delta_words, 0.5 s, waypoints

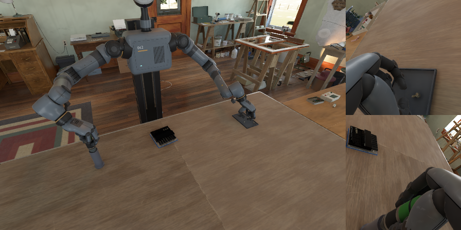R -378 548 538, 0 100 0, 99 0 -11, 26, tips 17 16 124, 25 59 125, 6 60 124, -14 43 56. L 469 697 874, -1 100 0, -91 -1 41, 5, tips 17 -31 107, 25 -61 109, 6 -44 75, -13 -40 67. Base. Camera 722, -1 60 80, 100 2 0

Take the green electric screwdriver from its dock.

R up 82 away 1 tipaway 0 close 15t503531492i499485494m500486493r500500500 L right 0 close 1t500500500i500500500m500500500r500500500 B500500500
